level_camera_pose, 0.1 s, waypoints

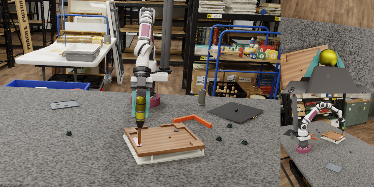R 16 433 1009, -1 89 -46, -100 0 1, 37. Camera 608, 1 33 94, 100 -4 0
R504608502499589454400500501037

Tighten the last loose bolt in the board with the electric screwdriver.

R504608502496589455400500510001
